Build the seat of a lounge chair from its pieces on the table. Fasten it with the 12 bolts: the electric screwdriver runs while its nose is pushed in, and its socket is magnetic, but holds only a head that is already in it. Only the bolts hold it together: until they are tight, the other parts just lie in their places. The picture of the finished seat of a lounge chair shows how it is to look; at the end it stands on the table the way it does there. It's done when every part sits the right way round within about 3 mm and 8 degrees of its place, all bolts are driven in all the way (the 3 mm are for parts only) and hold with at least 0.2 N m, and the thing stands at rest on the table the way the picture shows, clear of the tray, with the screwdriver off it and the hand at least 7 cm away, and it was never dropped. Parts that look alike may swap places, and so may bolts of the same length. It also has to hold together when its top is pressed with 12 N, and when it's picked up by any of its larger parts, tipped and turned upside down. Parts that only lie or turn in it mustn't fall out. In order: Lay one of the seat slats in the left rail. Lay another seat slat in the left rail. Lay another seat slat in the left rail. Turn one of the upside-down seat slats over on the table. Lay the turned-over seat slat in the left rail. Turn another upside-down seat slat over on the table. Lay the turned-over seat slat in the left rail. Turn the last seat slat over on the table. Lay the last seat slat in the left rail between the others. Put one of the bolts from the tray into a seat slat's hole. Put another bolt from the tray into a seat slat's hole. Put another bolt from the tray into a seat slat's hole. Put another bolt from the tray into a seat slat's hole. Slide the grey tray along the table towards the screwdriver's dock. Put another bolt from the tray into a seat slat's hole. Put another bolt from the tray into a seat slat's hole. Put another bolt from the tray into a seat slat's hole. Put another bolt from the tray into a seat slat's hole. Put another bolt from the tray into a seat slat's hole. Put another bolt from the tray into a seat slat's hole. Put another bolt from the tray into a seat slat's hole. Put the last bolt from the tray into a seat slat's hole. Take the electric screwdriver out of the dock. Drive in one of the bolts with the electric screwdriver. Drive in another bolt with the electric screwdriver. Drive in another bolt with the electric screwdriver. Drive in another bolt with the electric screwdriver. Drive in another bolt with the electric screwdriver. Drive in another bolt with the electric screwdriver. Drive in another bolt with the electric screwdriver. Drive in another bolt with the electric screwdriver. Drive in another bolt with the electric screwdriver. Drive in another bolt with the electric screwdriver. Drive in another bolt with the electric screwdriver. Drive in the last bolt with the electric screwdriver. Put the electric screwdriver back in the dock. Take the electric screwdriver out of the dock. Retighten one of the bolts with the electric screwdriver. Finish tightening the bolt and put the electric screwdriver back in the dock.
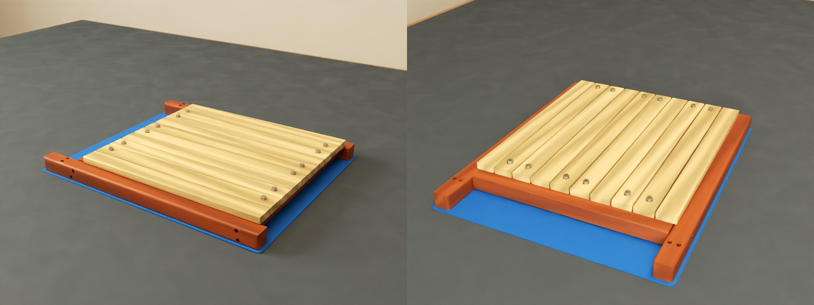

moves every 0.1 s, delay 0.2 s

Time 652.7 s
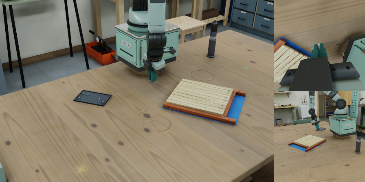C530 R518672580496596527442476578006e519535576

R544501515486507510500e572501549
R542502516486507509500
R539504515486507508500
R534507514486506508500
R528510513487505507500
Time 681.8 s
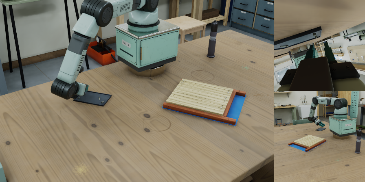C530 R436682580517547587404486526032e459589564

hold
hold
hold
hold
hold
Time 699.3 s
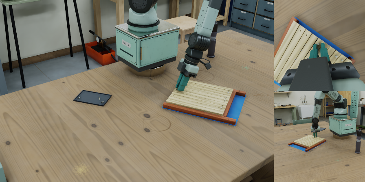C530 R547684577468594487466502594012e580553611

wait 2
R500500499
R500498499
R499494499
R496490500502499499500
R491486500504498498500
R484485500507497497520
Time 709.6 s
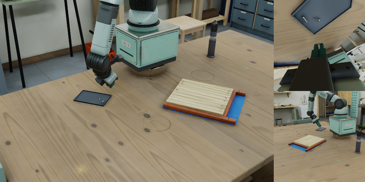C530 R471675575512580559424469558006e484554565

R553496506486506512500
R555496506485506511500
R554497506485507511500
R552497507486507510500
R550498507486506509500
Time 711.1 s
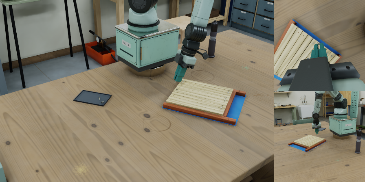C530 R546675582471595492464497593006e574543613

R503506500
hold
R499501500500500500500
hold
R500500500
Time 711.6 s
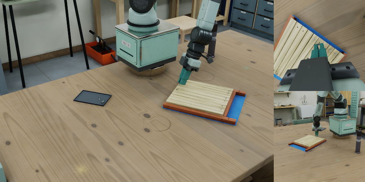C530 R550679582468594487466501594006e581549619

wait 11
R500502500
R500505500
R499508501
R500509501
R500507500
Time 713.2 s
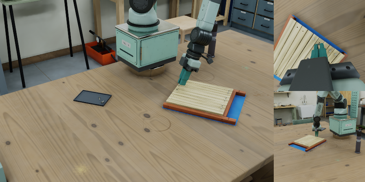C530 R549680582468594487466501594006e581550618

R500504499
R500502500
hold
R500501501
hold
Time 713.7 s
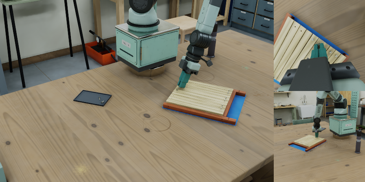C530 R549683582468594487466501594006e582552616

R499501500
R500501499
R500502499
R501502500
hold
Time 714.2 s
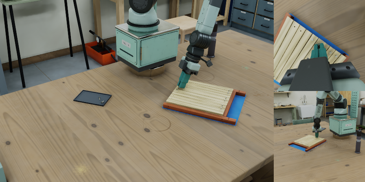C530 R549683582468594487466501594006e582552616

R500501500
hold
hold
hold
hold
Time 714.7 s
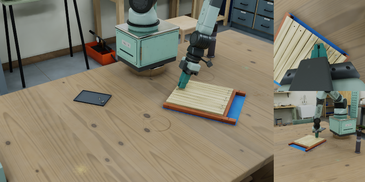C530 R549684582468594487466501594006e582552616

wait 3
Re502503502
R499501499500500500514
R499501499500500500506
hold
hold
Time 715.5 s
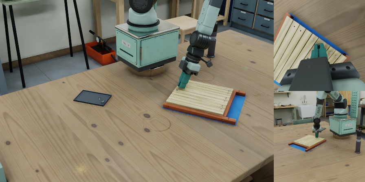C530 R549684582468594487466501594008e582553616

R500501500
hold
hold
hold
hold
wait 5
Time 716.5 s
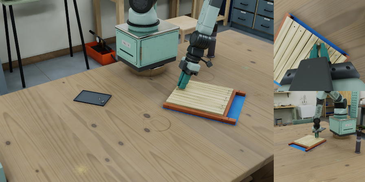C530 R549684582468594488466501594012e582553616

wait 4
R500499500
R499496500
R498492500501499500500
R496488499503498498500
R492485498505497497500
R485485497508496495520
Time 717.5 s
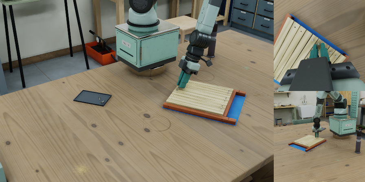C530 R549681582469594488465500594012e580549615

R478487496511494493500
R471489493513493491500
R466491491515492490500
R462494490515491490500
R460496490514491489500
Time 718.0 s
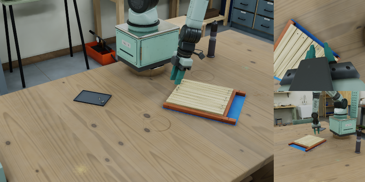C530 R538675580481598503456489589032e554537593

R458497490514492488500
R458498490514492488500
R458499490513492488500
R459499490513492488500
R459499490513492487500
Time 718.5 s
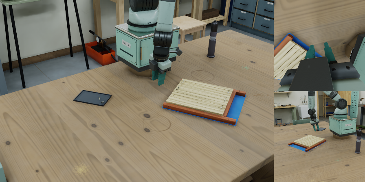C530 R520673576497597523441480578032e525536577

R459500490512492486500
R458501490512492486500
R459501490511492486500
R460502490511493486500
R460503489511493485500
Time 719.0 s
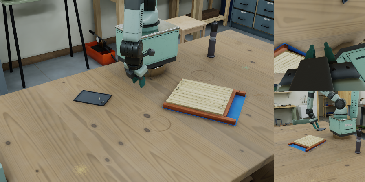C530 R496673570517587547424481562032e493546568

R458504489511493485500
R460504490510494485500
R461506491510494484500
R465507492509494484500
R468509493509495484500
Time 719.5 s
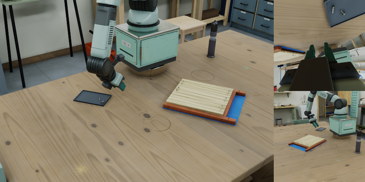C530 R475674565532570564414494550032e473565564

R473511493508496485500
R478512495507497487500
R486512496505497491500
R492510498504498494500
R497508499502499497500
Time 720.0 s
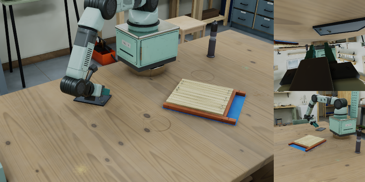C530 R461679562543550575411511544032e462589563

R499505500
R500502500
hold
hold
hold
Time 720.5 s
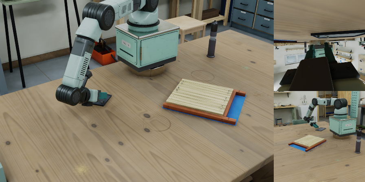C530 R459682561544547577411514543032e461593563

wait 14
R500500500500500500479
hold
hold
hold
R500501500
R500503500
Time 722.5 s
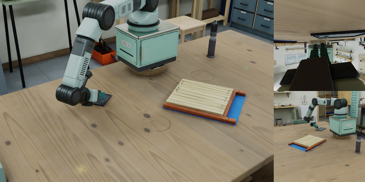C530 R459682561544547577411514543011e461593563

R500506500
R500509500
R500510500
R500510500
R500508500
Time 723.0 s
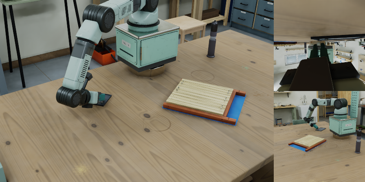C530 R459685561544547577411514543011e461597563

R500506500
hold
hold
R500501500500500500489
hold
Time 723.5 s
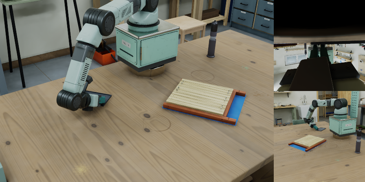C530 R460688562544547577411514543011e461599563

hold
hold
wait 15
R501499500
R501497500
R501493500499501501500
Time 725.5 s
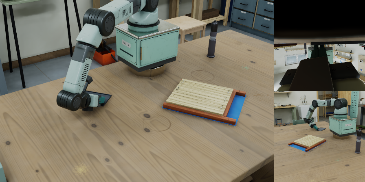C530 R459688561544547577411514543006e461599563

R502489500498501502500
R505484500496501505500
R511480500494502509500
R518478500491503512500
R525478500489503514500
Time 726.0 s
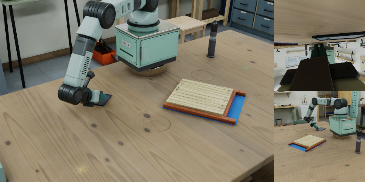C530 R461683562542552574411511543006e462592563

R531480500488503515500
R536481500487504515500
R538484501488505514500
R539487501488505514500
R541489501487505514500
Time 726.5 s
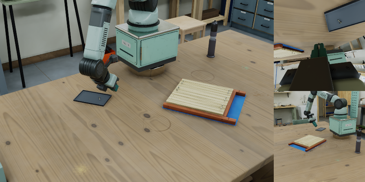C530 R478672562529577557413495549006e478556566

R541491501487505513500
R541492501487506513500
R543494501486506513500
R543495501486506513500
R543496501486506512500
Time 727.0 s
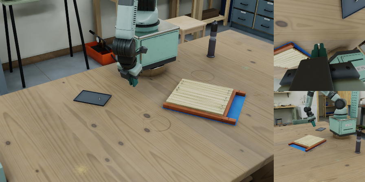C530 R500667562512593535421487560006e500538573

R542498501486506512500
R541501501486506511500
R541504501485506511500
R541506501485506511500
R538509500485506510500
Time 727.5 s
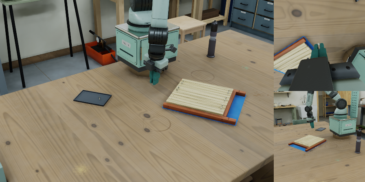C530 R521667562493599511431487571006e529532582

R535512499484506510500
R527515499485506509500
R522517500486505508500
R513516500489504506500
R508514500493502505500
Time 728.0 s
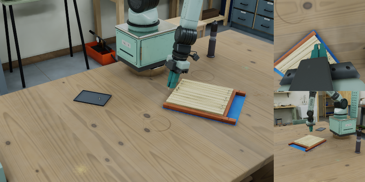C530 R537674561476596487441496581006e562541596

R504511499496501503500
R502508500498501501500
hold
R500502500
R500501500
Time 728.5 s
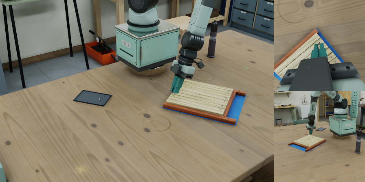C530 R539679561471594480443500582006e572549601

hold
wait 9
R500501500
R500504500
R499507500
R499509500
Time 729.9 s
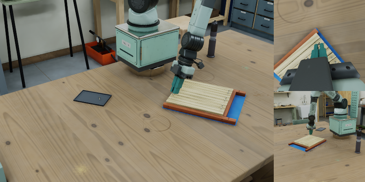C530 R539679561471594480443499582006e572549600

R500508500
hold
R500502500
hold
R500501500
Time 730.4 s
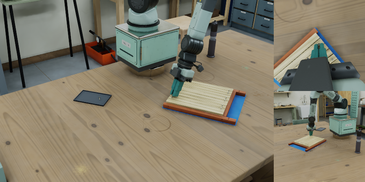C530 R539682561471594480443499582006e572552598

R500501500
hold
R500501499
hold
R501501500
